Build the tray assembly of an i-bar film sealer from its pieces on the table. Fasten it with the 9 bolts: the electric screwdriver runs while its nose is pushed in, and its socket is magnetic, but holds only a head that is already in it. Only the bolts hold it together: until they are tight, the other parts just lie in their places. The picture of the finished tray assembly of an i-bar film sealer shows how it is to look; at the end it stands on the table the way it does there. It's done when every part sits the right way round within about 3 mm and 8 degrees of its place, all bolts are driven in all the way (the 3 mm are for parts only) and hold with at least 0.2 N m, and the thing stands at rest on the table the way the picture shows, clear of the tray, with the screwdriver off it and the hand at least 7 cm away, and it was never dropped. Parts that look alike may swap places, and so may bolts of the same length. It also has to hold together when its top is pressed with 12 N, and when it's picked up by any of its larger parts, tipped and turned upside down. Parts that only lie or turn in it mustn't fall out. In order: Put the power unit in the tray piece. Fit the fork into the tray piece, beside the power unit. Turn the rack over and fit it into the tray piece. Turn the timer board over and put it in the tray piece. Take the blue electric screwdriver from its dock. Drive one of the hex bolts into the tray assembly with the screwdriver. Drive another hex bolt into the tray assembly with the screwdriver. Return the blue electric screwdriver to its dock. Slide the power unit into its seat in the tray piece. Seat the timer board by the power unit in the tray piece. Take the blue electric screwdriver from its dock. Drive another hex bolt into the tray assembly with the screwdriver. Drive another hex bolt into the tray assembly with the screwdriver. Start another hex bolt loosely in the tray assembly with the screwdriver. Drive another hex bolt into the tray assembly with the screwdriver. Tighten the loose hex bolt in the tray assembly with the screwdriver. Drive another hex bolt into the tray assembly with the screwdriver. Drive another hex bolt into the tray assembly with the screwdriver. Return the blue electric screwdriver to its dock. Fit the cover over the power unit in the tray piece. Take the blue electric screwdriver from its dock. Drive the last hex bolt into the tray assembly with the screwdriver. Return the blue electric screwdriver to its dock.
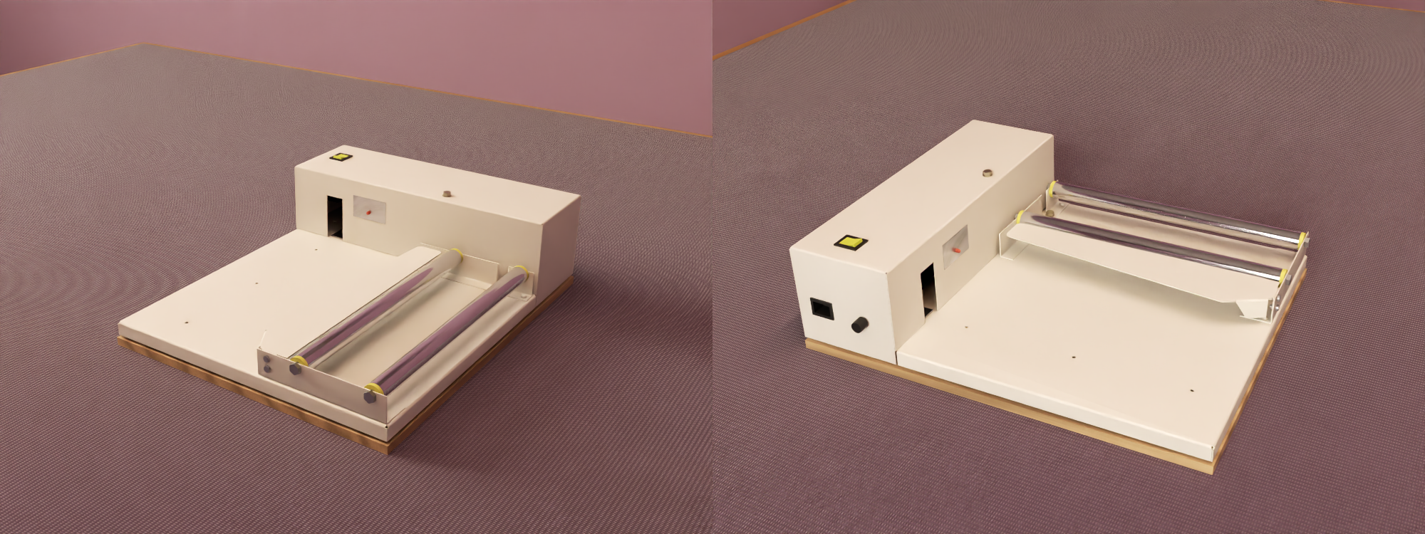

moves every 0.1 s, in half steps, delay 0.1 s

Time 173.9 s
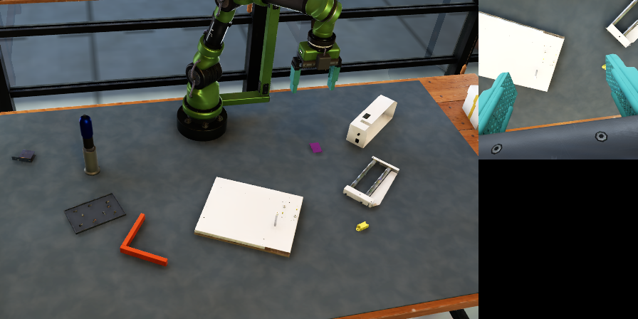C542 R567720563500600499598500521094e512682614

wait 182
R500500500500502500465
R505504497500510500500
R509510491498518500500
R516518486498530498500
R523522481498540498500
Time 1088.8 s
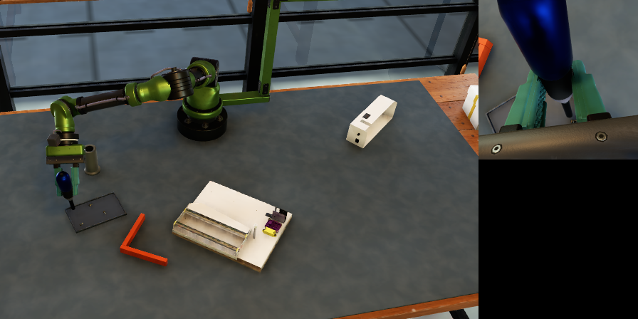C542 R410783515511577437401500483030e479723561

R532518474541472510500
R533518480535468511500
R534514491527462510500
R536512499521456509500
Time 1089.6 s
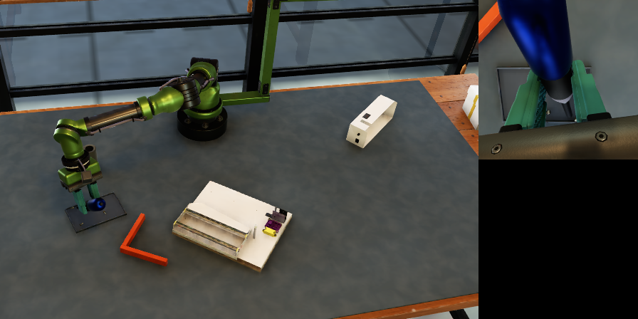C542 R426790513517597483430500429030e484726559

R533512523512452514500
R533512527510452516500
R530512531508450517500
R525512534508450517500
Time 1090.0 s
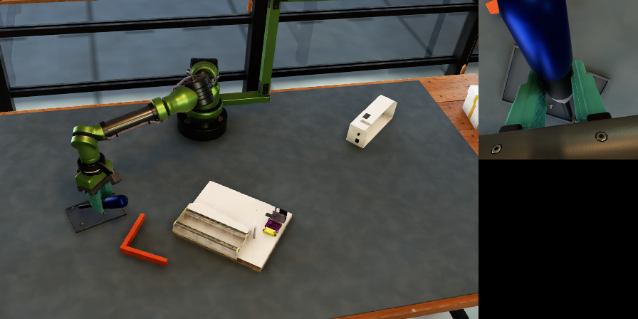C542 R433793519509599495461499408030e495723559

R523512536508452517500
R521512537506452517500
R517514539504452517500
R513514536502456516500e544484516
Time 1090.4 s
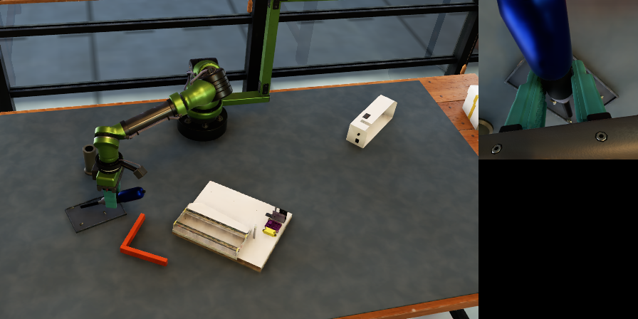C542 R437797527496600500498500400030e505718562

R508510529500466514500
R503504521499478510500
R501500510499490504500
hold
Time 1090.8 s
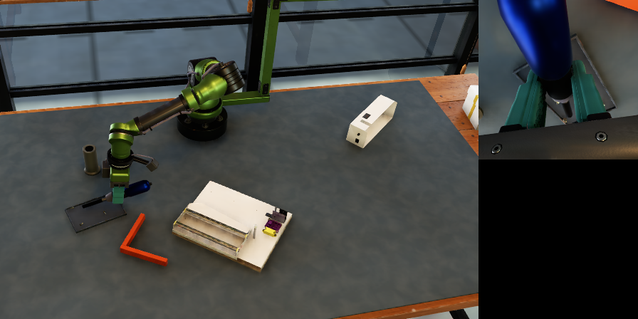C542 R438798532488599498516500401030e511716565

hold
hold
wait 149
R494502501
R487506504
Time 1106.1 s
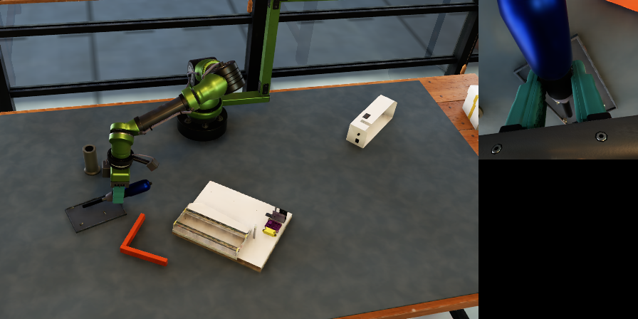C542 R438799532488599498516500401030e511716565

R481508507
R477510509
R477510507
R483508504
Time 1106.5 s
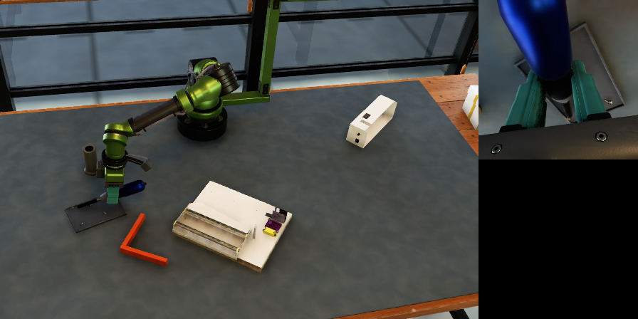C542 R433801533488599498516500401030e507717563

R488502502
R492502501502500498500
R492502499
R494502497
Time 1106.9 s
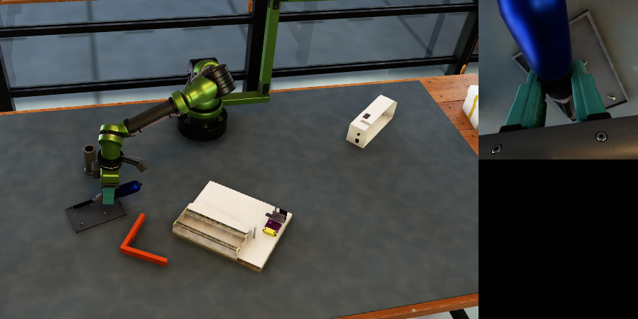C542 R431801533488599498517500401030e505718563

R494504497
R494504499
R494504499
R492502497
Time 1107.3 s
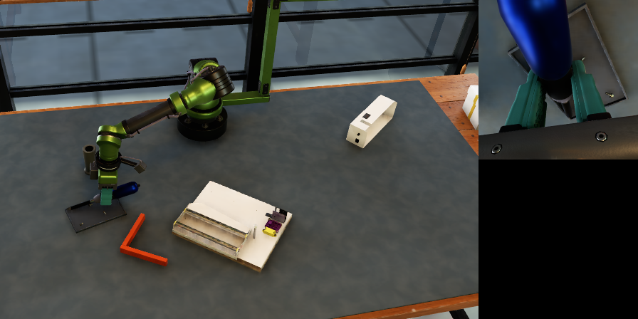C542 R429802532487599498517500401030e504718562

R492502497
R492504497
R494504499
R494504499
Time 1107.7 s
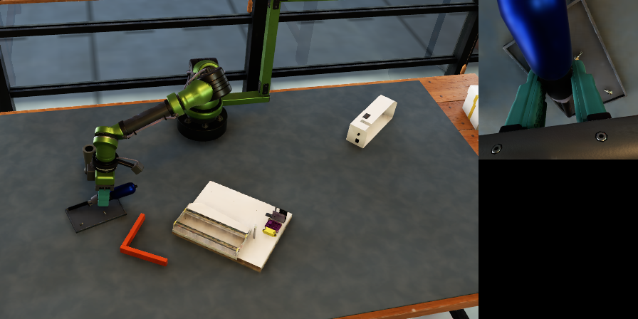C542 R428802532488599498516500401030e502719561

R492502499
hold
R494502499
hold
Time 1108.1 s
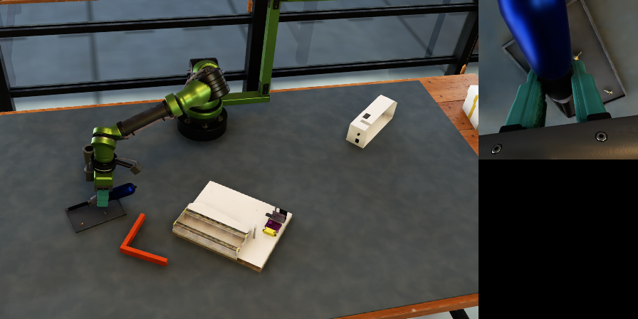C542 R428802531489599499516500401030e501719561

R494500499
hold
R494498499
hold
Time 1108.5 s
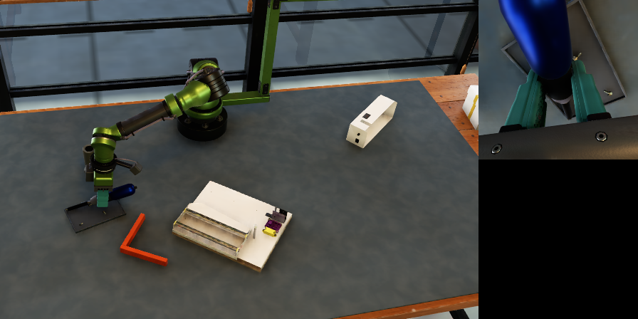C542 R428802531489599499516501401030e501720561

R500496502
R506494503
R510492503
R518490501
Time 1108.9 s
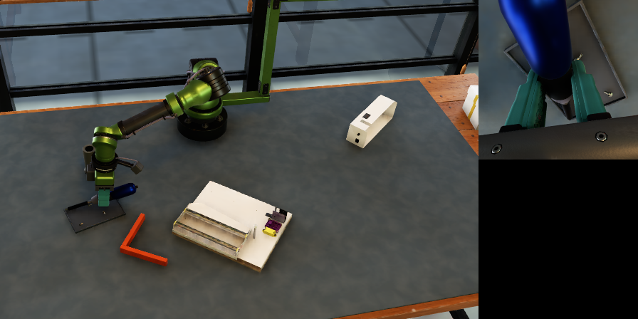C542 R429801532489599499516501401030e502719562

R525488495
R529488494e525498506
R527488494
R521490495
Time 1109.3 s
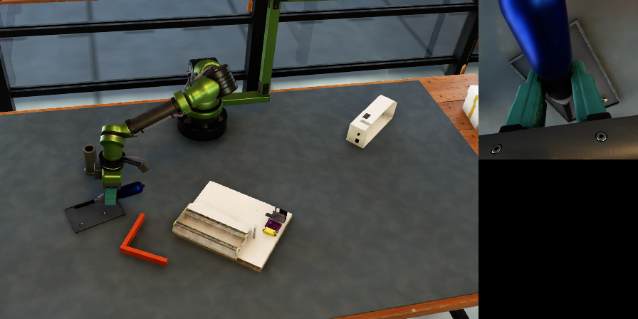C542 R434799531489599499516501401030e507718563

R510494497
R504498499
hold
hold
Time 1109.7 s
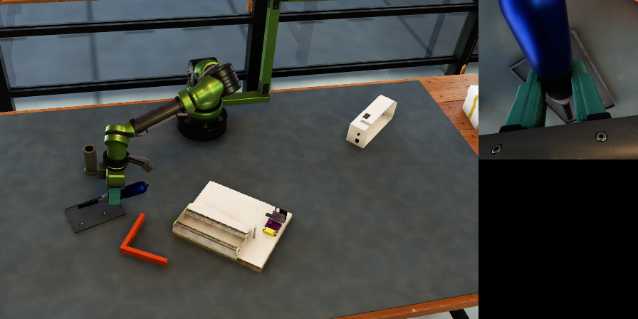C542 R436799530489599499516501401030e509717564

hold
hold
hold
hold
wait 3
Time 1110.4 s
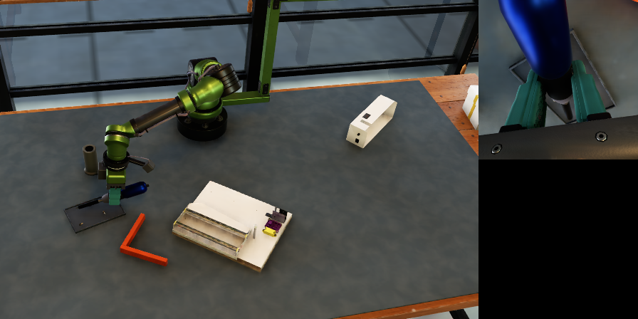C542 R436799530489599499516501401030e509717564

hold
hold
hold
hold
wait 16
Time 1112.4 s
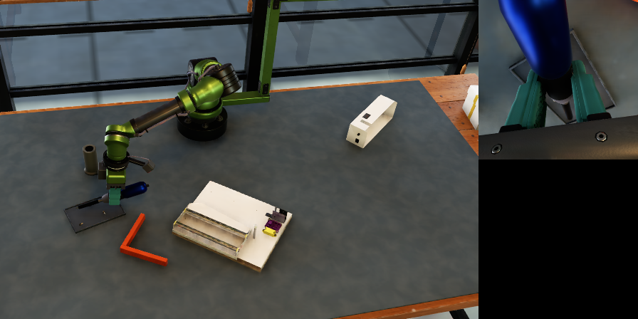C542 R436799530489599499516501401030e509717564

hold
hold
hold
hold
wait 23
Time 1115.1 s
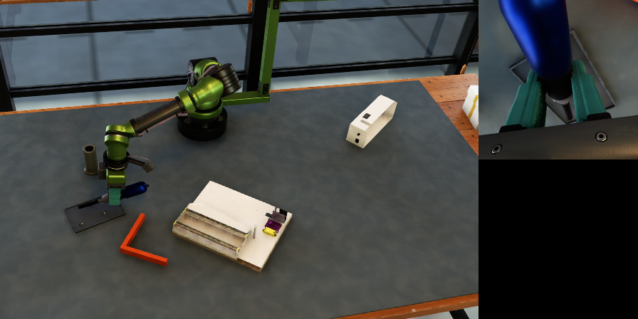C542 R436799530489599499516501401030e509717564

hold
hold
hold
hold
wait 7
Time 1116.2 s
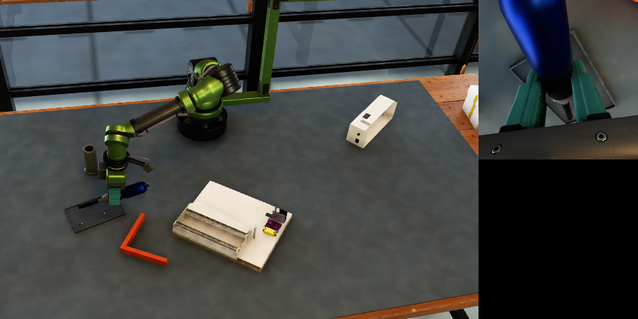C542 R436799530489599499516501401030e509717564

hold
hold
hold
hold
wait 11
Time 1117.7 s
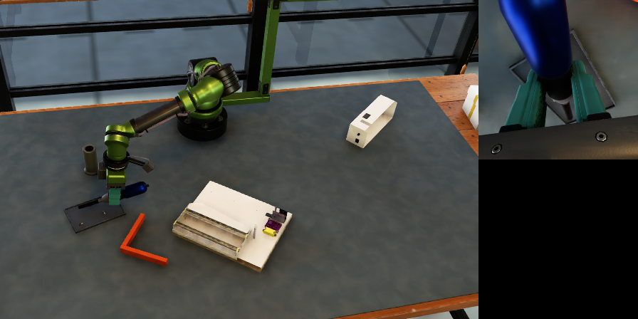C542 R436799530489599499516501401030e509717564

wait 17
R500496500
R500488500500498500500
R504480499500496500500
R511472495498490500500
R517466494498482502500
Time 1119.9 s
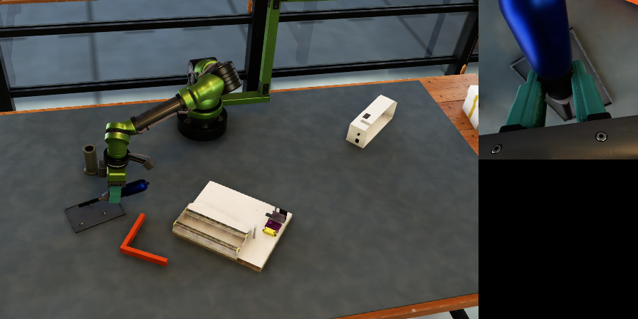C542 R437795530489599498520500402030e509715565

R527466496497470506500
R537468493495460507500
R546470490495454507500
R550472489497450510500e532464543
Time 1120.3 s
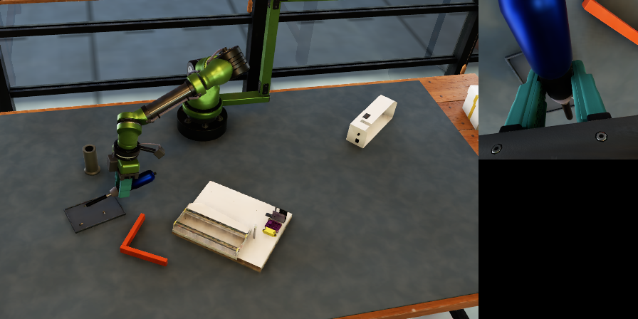C542 R445788528485598490547498412030e515706574

R550474491497448510500
R548474491496448512500
R548472491498448514500
R550474489498448516500
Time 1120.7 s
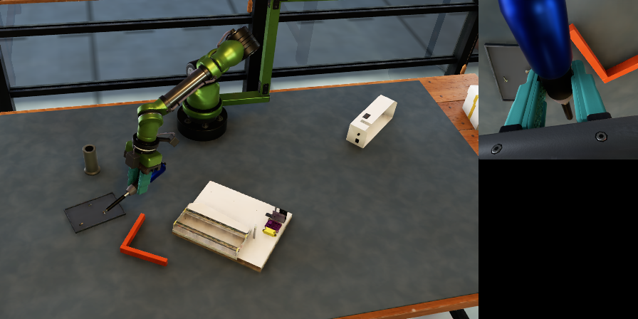C542 R456782526481596481578503437030e520698585

R550476489498450516500e521474549
R552478489500450516500
R550480489499450518500
R550480491499450520500
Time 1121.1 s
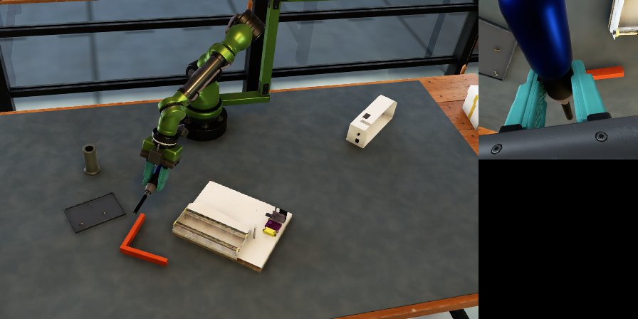C542 R467778524478593471595514472030e524693596

R549482493501452522500
R549482493501452522500
R549482493501452522500
R552482491501452524500
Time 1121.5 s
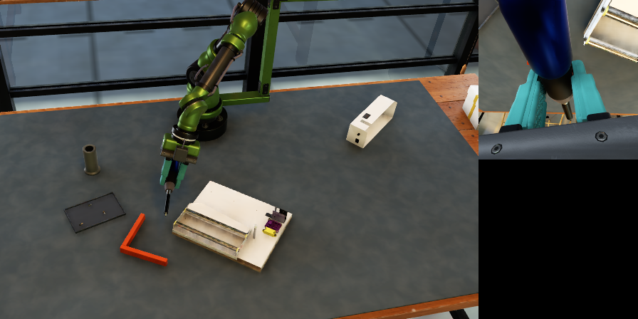C542 R478774522475589462595531508030e525689606

R552484491502454527500e522500533
R550484491502456527500
R546488492502460527500
R539490493503464525500e495492523
